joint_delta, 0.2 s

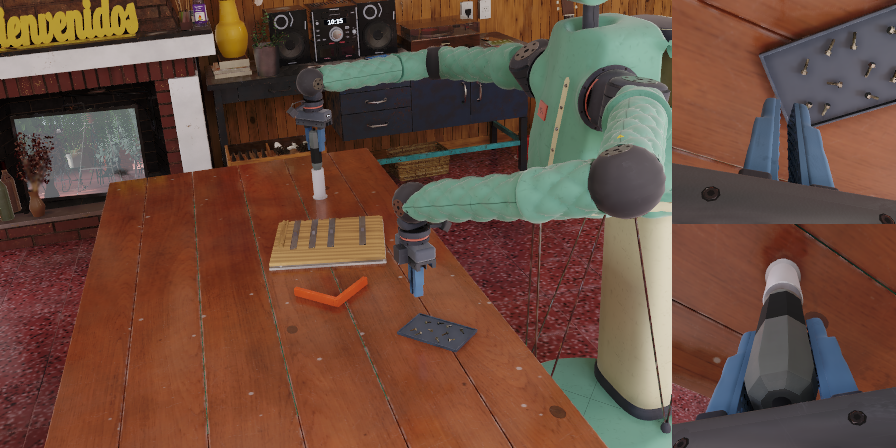R joints 56 78 -54 106 84 -93 -19, 674 -585 933, 1 0 -100, 70 -71 0, 34. L joints 99 62 -116 126 -98 73 -106, 602 287 846, 0 0 -100, -16 99 0, 8. Torso joints 629. Camera 1000 1741 1659, -14 -91 -39, -98 19 -8

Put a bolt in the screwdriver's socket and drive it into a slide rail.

R499500499499501500499466 L503558494511492507470501
